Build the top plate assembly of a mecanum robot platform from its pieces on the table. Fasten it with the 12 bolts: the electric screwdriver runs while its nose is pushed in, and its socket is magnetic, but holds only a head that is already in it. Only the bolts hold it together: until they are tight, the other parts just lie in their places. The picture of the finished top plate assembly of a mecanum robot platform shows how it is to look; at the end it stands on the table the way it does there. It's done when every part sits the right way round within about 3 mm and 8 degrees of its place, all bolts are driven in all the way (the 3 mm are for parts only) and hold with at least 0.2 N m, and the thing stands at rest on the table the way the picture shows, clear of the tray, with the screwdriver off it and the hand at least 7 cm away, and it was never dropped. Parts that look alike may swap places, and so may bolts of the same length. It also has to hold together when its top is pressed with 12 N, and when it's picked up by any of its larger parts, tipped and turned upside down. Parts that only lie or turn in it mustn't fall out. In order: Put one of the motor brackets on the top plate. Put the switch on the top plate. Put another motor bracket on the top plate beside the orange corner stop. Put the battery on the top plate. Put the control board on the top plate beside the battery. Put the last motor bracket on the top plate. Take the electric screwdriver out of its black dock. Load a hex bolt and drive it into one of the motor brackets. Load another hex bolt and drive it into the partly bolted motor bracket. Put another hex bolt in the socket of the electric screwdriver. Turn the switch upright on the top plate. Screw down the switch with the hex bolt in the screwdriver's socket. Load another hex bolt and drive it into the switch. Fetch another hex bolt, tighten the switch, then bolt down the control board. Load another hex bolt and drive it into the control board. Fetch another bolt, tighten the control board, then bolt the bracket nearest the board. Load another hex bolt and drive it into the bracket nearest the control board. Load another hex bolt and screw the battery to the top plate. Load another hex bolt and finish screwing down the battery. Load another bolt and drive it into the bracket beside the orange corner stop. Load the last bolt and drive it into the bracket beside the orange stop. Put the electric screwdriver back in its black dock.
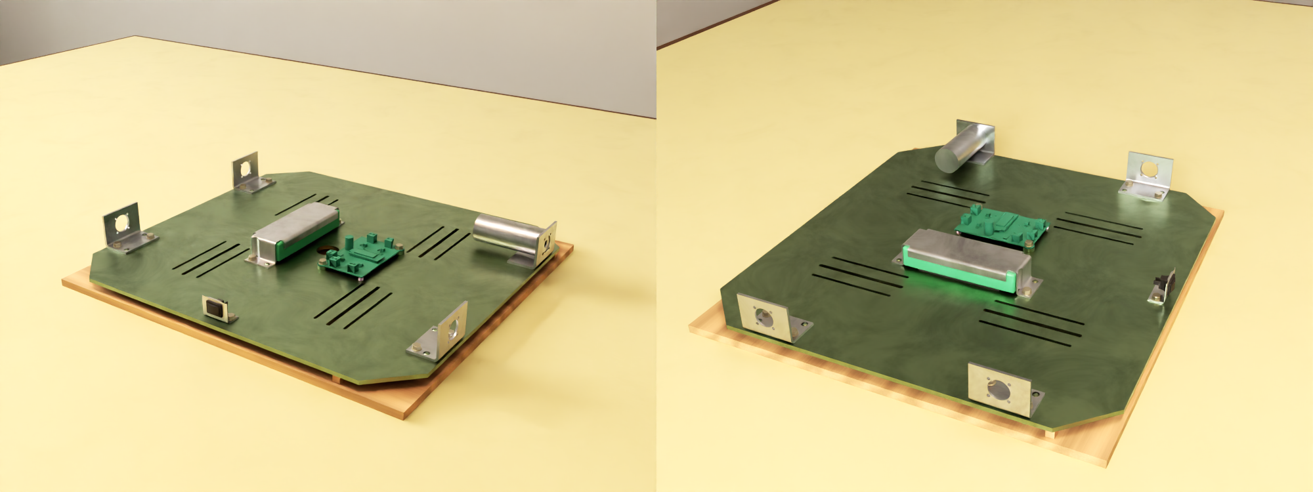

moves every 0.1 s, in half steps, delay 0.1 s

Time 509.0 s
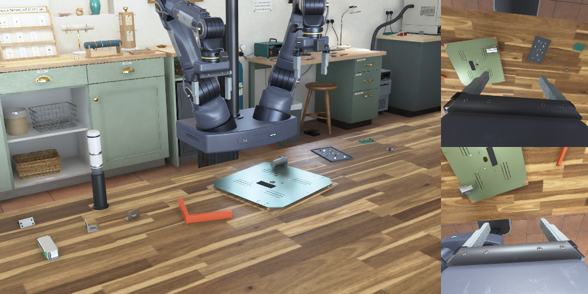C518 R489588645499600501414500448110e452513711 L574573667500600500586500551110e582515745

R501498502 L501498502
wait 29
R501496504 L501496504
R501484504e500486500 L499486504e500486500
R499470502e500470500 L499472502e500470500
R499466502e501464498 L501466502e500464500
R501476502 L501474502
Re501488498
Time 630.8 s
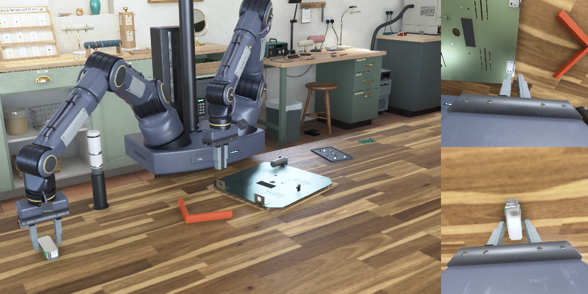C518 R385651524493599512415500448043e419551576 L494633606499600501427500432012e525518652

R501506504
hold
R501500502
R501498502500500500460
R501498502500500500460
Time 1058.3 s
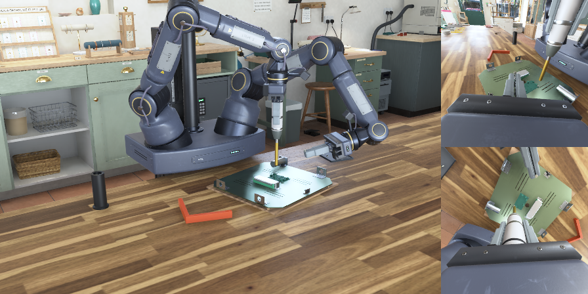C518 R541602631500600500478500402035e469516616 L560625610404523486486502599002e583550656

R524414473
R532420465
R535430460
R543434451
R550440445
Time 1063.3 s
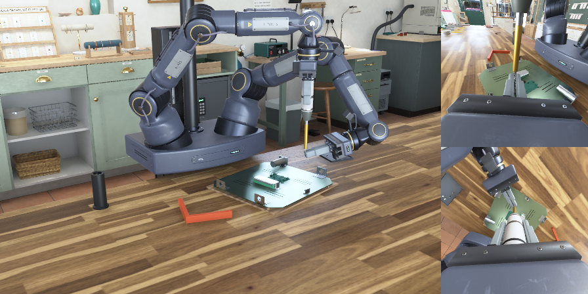C518 R560584611500600500478500402035e481525614 L560625610404523486486502599002e583550656

R498500501
hold
R496500501
R496500501500490500500
R496498501500474500500
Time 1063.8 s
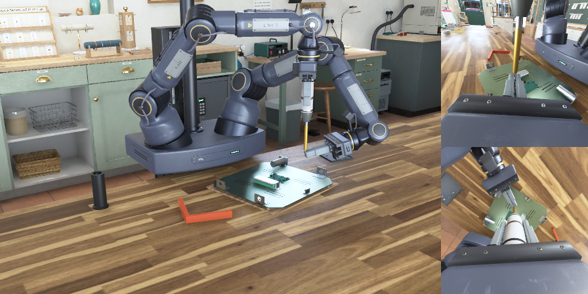C518 R560585611500600500478500402035e481525614 L560625610404523486486502599002e583550656

R496498499500464500500
R496498501500462500500
R496498501500462500500
R496500501500464500500e502512485
R496500499500464500500
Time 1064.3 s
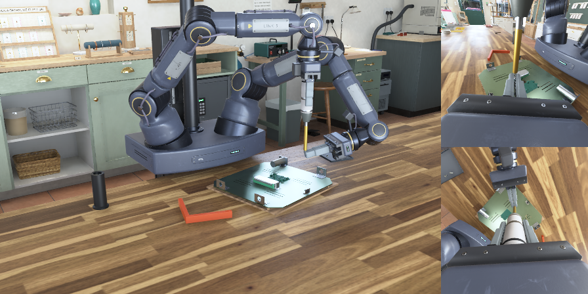C518 R560585611500600500510500400035e481526613 L560625610404524486486502599002e583550656

R496498499500462500500
R496498501500462500500
R498498501500464500500
R498496501500464500500
R496496501500462500500
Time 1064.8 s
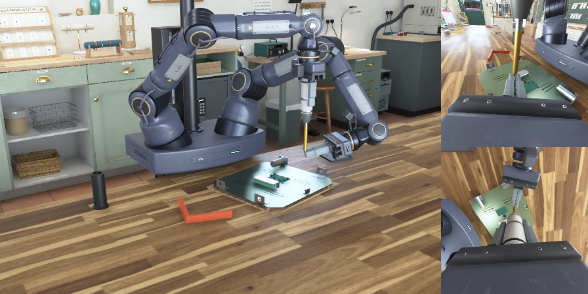C518 R560585610500600500544500410035e481527610 L560625610404523486486502599002e583550656

R496496501500462500500
R496496501500462500500 L498498501500500500500
R496496501500462500500
R496496501500462500500
R496496501500464500500
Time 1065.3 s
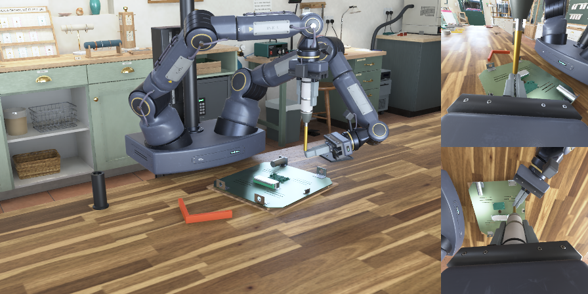C518 R560585610500600500574500432035e481529608 L561625610404523486486502599002e583550656

R498496501500464500500
R498496501500462500500
R499498502500462500500
R496498501500462500500
R496496501500462500500 L496498501
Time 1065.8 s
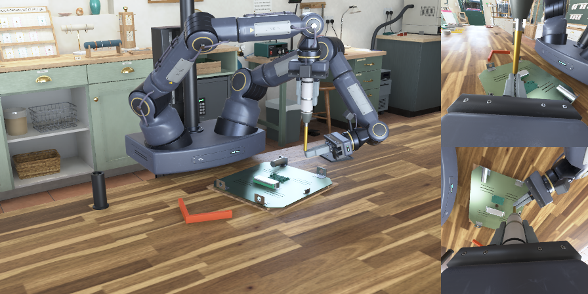C518 R560585610500600500593500463035e482530607 L561625610404523486486502599002e583550656

R496496501500462500500
R496496501500462500500
R496496501501462498500
R496498501501462498500
R497496503500474500500
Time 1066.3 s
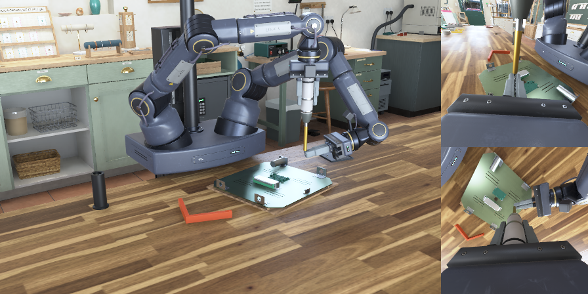C518 R560585610500600500600500499035e482531606 L560625610404523486486502599001e583550656

R499496502500490500500
hold
hold
hold
hold
hold
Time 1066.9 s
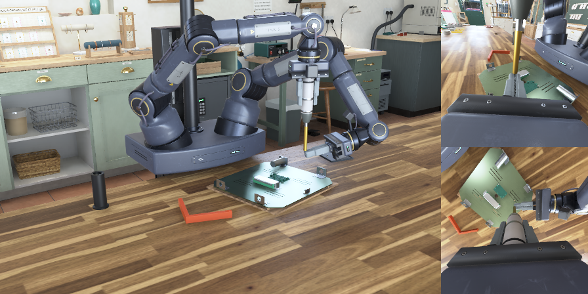C518 R560585610500600500599500511035e482531605 L560625610404523486486502599001e583550656

hold
hold
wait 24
L496500501500500500514
L496500501500500500509
hold
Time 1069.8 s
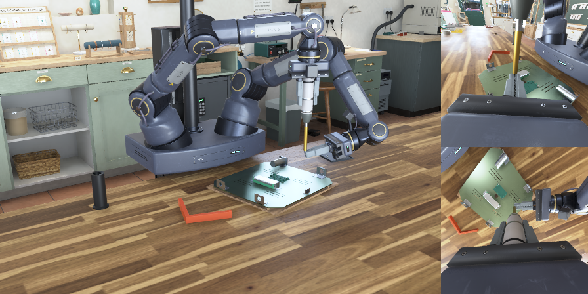C518 R560585610500600500599500511035e482531605 L560625610404523486486502599001e583550656

hold
R496494501 L502498501
R496488499 L515500502e501510496
R496480499 L529502509499502496500
R496472501500504500500 L542502520496508491500
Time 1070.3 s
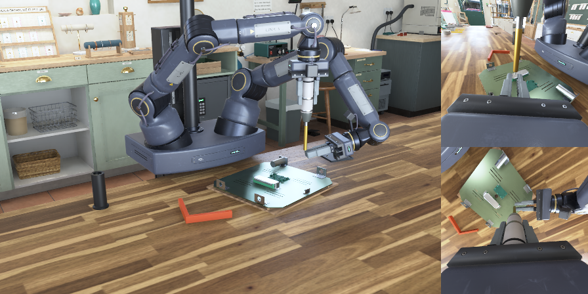C518 R560584610500600500599500511035e482531606 L562625610404523486486502599010e583551655

R495470503500510500500 L548504533492514484500
R490476503500516500500 L540506543490518478500
R484488502500522500500 L529506548487520474500
R480496503500524500500 L525504553487520474500
R478502504500526500500e483494490 L524506560487522474500
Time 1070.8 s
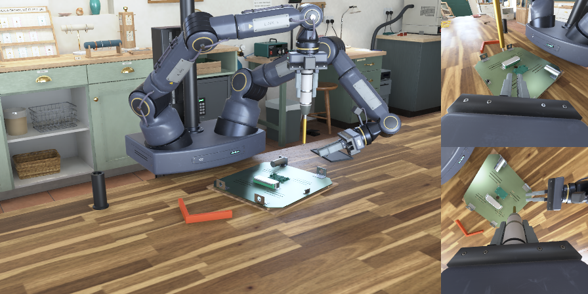C518 R559579610500600500600500499035e481529607 L573627619407537495500511599010e584550658

R476508504498524501500 L523506562487522473500
R477512506500524500500 L523506562487522473500
R479514506500524500500 L519506563489522474500
R480516503500524500500 L517506564489522474500
R481516505500524500500 L517506564487520474500
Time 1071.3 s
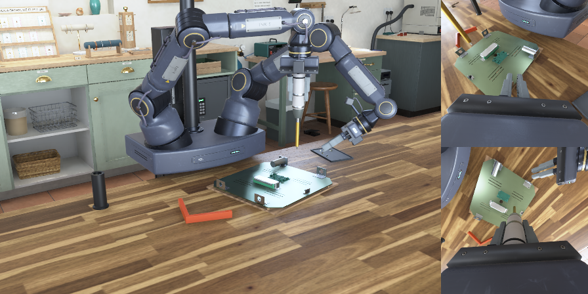C518 R553583611500600500597500475035e475527605 L580629636420559507524521595010e581539665

R481518505500524500500 L517506564487520474500
R483518505500524500500 L517506564489522474500
R482518503500526500500 L515506564489522474500
R480518503500524500500 L513506563487520474500
R482520503500524500500 L513508565487520474500
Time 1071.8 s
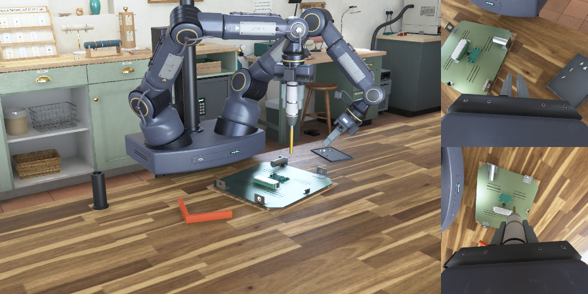C518 R549588613500600500588500453035e471524605 L585631654438578513547524585010e577527675

R485520504500524500500 L513508563489522474500
R484522502500526500500 L512510561488522472500
R484524502500524500500 L512512561487522473500
R488522503500524500500 L510512561487520474500
R490520503500524500500 L511512557489520474500
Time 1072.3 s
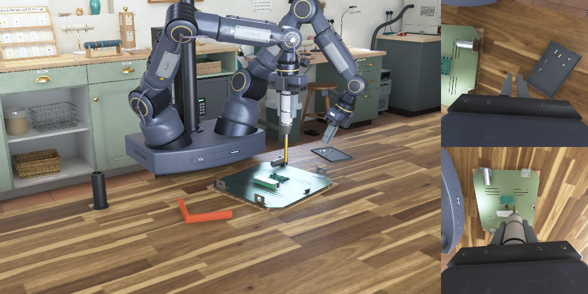C518 R545596613500600500575500434035e468523605 L590635671463592512569519570010e570518687

R490520503500522500500 L510516555489520474500
R490520501500520500500 L510518553487520474500
R494522502500516500500 L508520547487520474500
R496526501 L508522539489520476500
R498526501 L506528531490516480500
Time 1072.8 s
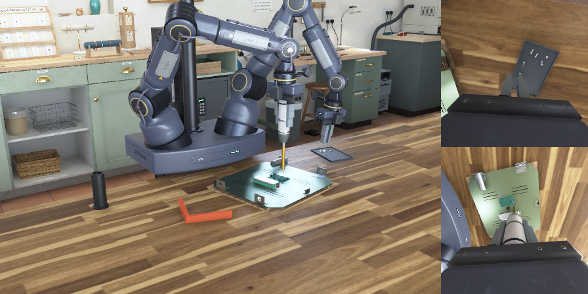C518 R543603614500600500560500420035e468523605 L593640686488599505584508553010e565513699

R498522499 L504538522494512485500
R498516501 L501538512497506490500
R498508501 L497526503499502496500
R496502501 L496514501
L498504501
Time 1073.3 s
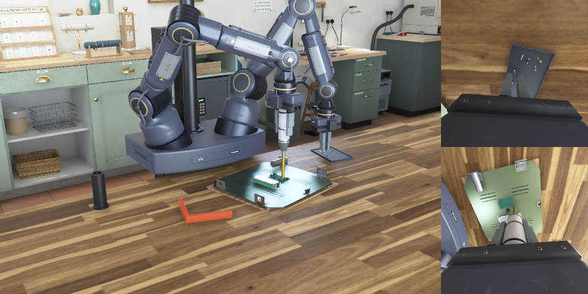C518 R544609614500600500560500420035e470524604 L594649691500600500589500545010e570516699

hold
hold
hold
hold
hold
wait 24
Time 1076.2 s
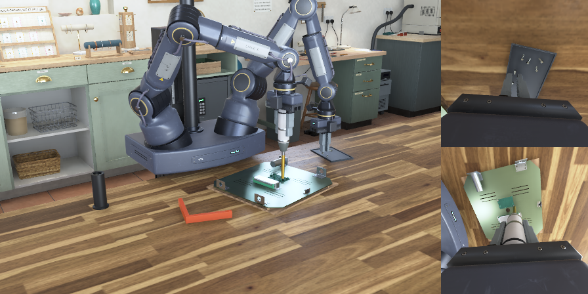C518 R543609614500600500560500420035e470524604 L594650691500600500589500545010e571517699

hold
hold
hold
hold
hold
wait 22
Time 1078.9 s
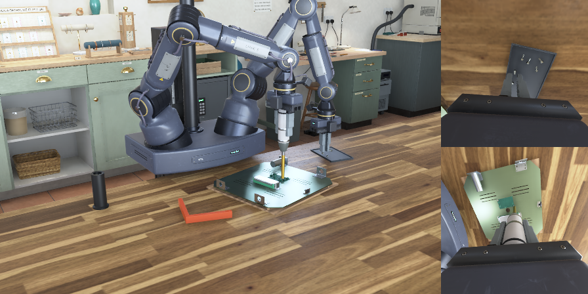C518 R543609614500600500560500420035e470524604 L594650691500600500589500545010e571517699

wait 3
R498498501 L498502501
R497500505 L498508499
R497500505 L498510499
R497500505 L498508499
R499500502 L498506501
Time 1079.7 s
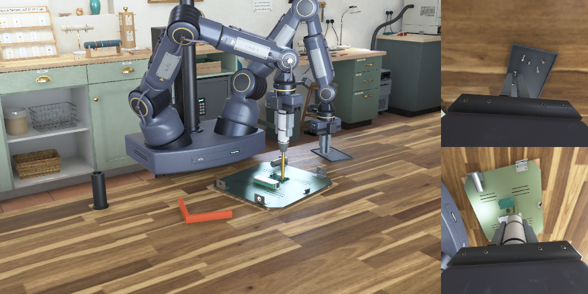C518 R544610614500600500560500420035e470524604 L594651691500600500589500545010e572518698

R499500502 L500506500
R499500502 L500504500
L498502501
R496500501
R496502501
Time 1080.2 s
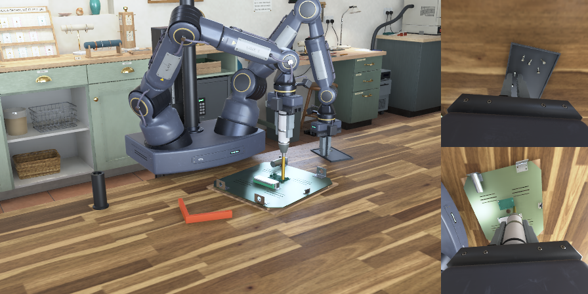C518 R544610615500600500560500420035e471525604 L594653690500600500589500545010e574519697

R496502501500502500500
hold
R496498501
R498500501
R498500499
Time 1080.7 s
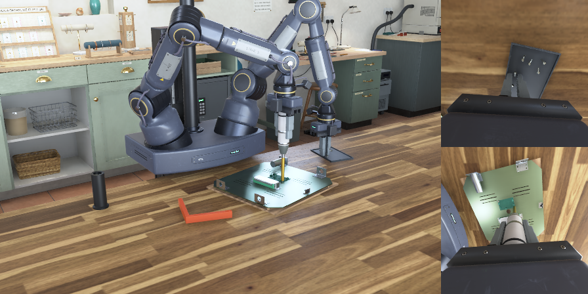C518 R544612615500600500559500419035e471525604 L594653690500600500589500545010e574519697

R498500501
hold
L498500501500500500490
hold
hold
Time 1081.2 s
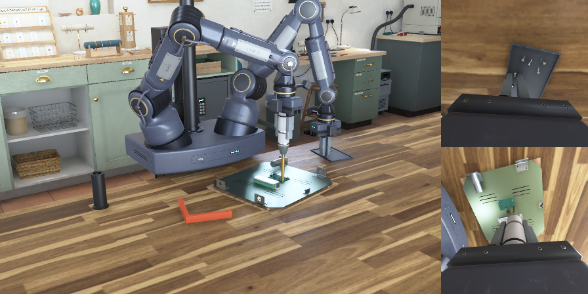C518 R544612615499600500559500419035e471525604 L594653690500600500589500545009e574519697

hold
hold
hold
hold
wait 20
L498498501
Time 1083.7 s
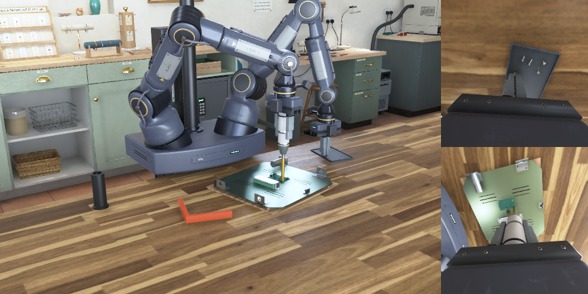C518 R544612615499600500559500419035e471525604 L594653690500600500589500545002e574519697

R496502501 L498488501
L496476501
R496504499 L493464496502494506500
R498506499 L490456486506488513500e469480492
R498508501 L488458478511484520500
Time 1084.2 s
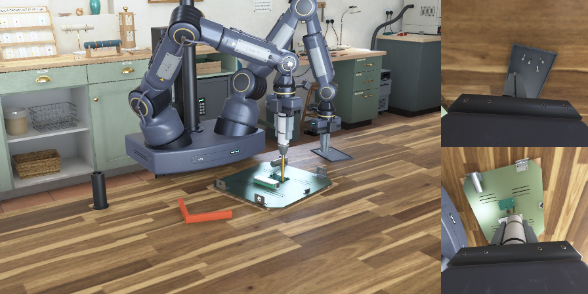C518 R543612615500600500559500419035e471525604 L594649690498600500589502546002e570516699

R498508501 L482466472512482524500
R498508501 L478470464513480526500
L479474458513480526500
L478478454513478526500
L475482451513478526500
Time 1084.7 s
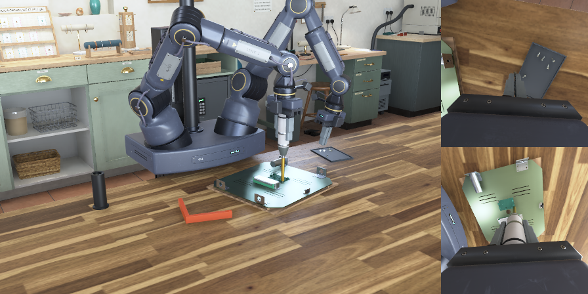C518 R544613615499600500559500419035e472525604 L589639681475596510577513562002e567515692

L472484448511480526500
L473486445511480526500
L474488447512480524500
L471490444513480526500
R496506501 L471490444513478526500
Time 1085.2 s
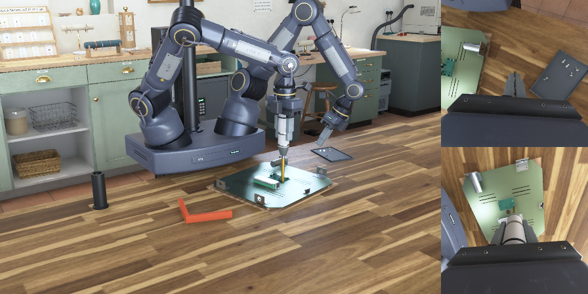C518 R544613615499600500559500419035e472525604 L583636667451586514559521578002e572521681

L474488443512478524500
L474488443511480524500
R498506501 L472490441511480526500
L472492441513478526500
L471490439513478526500
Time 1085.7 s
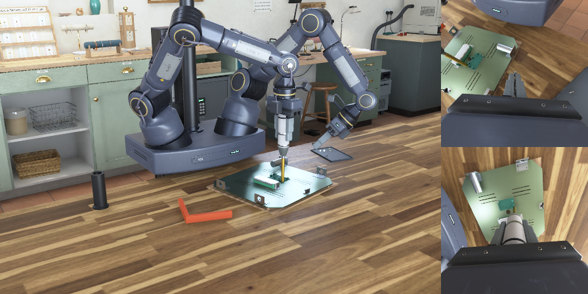C518 R544613615500600500559500419035e472525604 L576633651430570512537522590002e576530670

L472488441511478524500
L473488443511478524500
L473488443512480524500
L474488443513480526500
L478488440511478526500
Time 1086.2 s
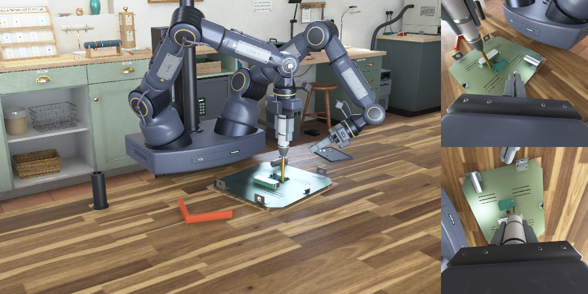C518 R544613615499600500559500419035e472526604 L569630634414550503513516598002e580539662

R496506501 L480490439513478526500
L479488444512480524500
L477486446510480522500
L479486452509484518500
R498506501 L482490457508488514500
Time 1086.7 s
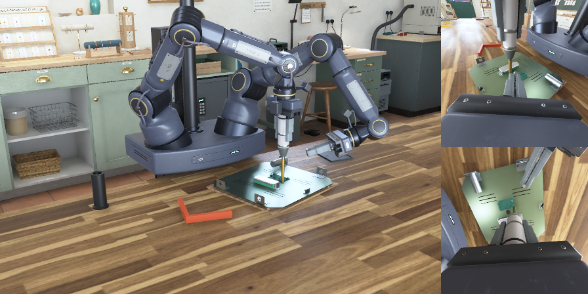C518 R544613615500600500559500419035e472525604 L563627618405529491492505600002e583548657

L487492466504492509500
L490492480
L493494489500498500500
hold
hold
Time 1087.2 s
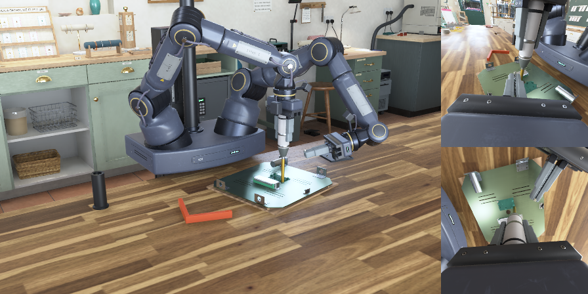C518 R544614615500600500559500419035e472526604 L560625610404523486485500599002e583551655

hold
hold
hold
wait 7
R496500501
R498490501
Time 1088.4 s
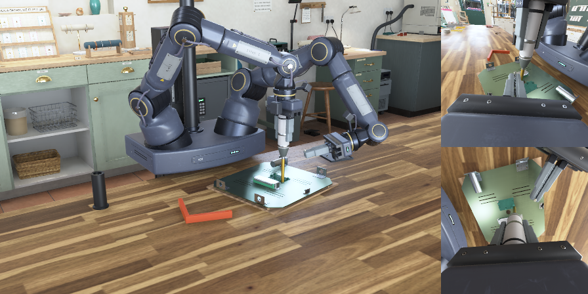C518 R544614615500600500559500419035e472526604 L560625610404523485485500599002e583551655

R498476501
R498458499e487494499
R495438512
R488438540
R483452567
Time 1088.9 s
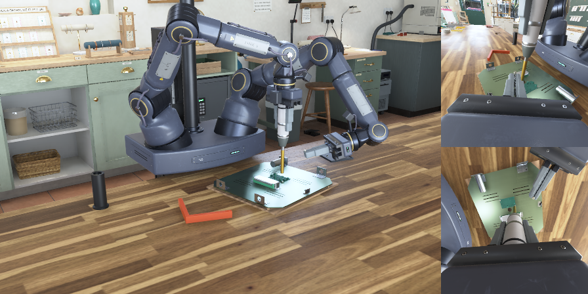C518 R543604617500600500559500419035e469524605 L560625610404523486485500599002e583551655

R480486580
R484518573
R490538542
R495540514
R497530503
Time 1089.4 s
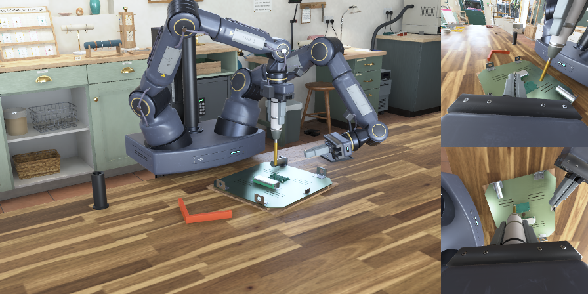C518 R540606633500600500559500419035e469520611 L560625610404523485485500599002e583551655

R498514501
R498504501
hold
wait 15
R496498501
R498500499
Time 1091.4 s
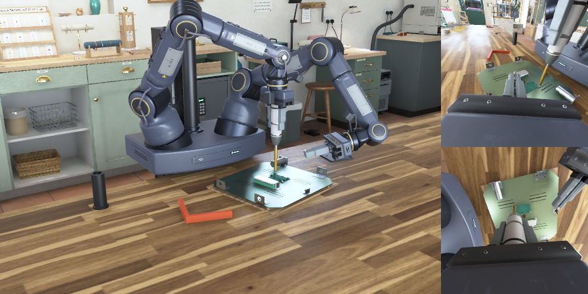C518 R540610633500600500559500419035e471521610 L560625610404523486485500599002e583551655

R499502496
R499502496
R499502496
R498502499
R498500499
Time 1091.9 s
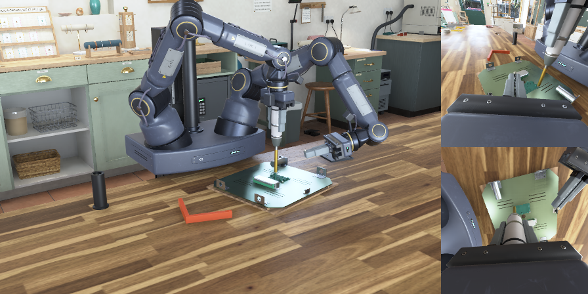C518 R540611632500600500559500419035e472521610 L560625610404523485485500599002e583551655

R496500499
R496500499
R496500501
R498502501
R498504501
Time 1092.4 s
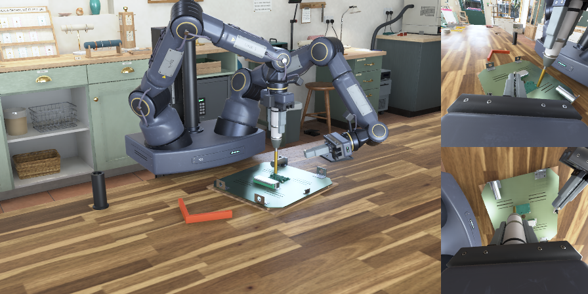C518 R540612631500600500559500419035e472521610 L560625610404523485485500599002e583551655

R498508499
R496510499
R496508501
R496506501
hold
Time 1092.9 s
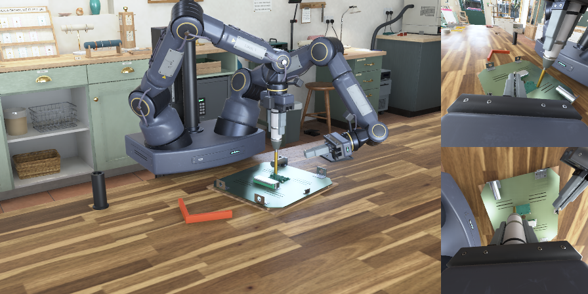C518 R540613631500600500559500419035e472522610 L560625610404523486485500599002e583551655

R498506501
R498508501
hold
R498506499
hold
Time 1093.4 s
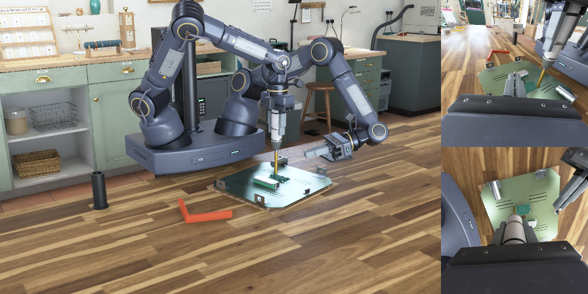C518 R540613631500600500559500419035e472522610 L560625610404523485485500599002e583551655

hold
R498506501
hold
hold
R498506499499502498500
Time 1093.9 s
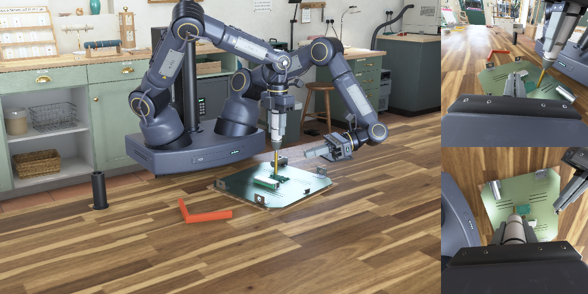C518 R540613631499600500560500420035e473522610 L560625610404523485485500599002e583551655

R498506501
hold
hold
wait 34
R498502501
R498494501
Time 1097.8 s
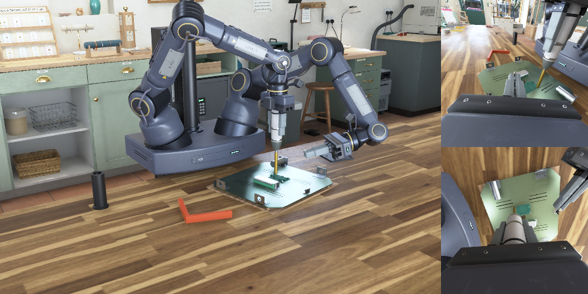C518 R540614631500600500559500419035e473522610 L560625610404523485485500599002e583551655

R498482501
R498470501
R500448500
R503428495
R509414487
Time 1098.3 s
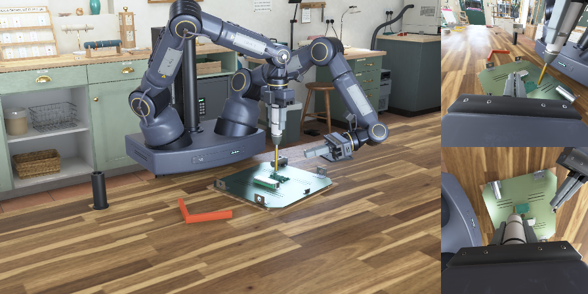C518 R540607631500600500559500419035e470520611 L560625610404523486485500599002e583551655

R519412478
R529416468
R537422459
R543428453
R549434450
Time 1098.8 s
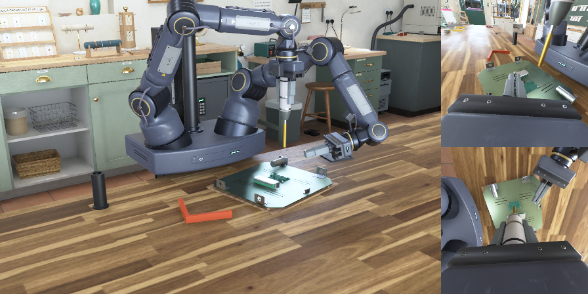C518 R547585624500600500559500419035e470519612 L560625610404523485485500599002e583551655

R547450450
R542482454
R531512463
R515528479e518522483
R500530494
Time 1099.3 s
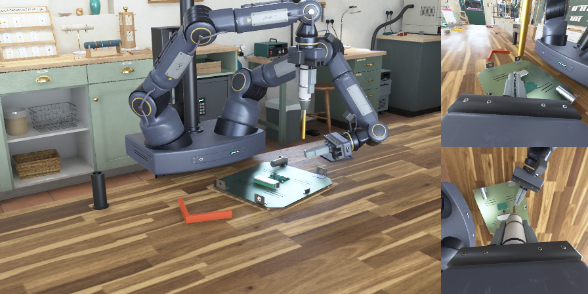C518 R559577611499600500559500419035e481526613 L560625610404523485485500599002e583551655

R496524501
R496514501
hold
L498498501
hold
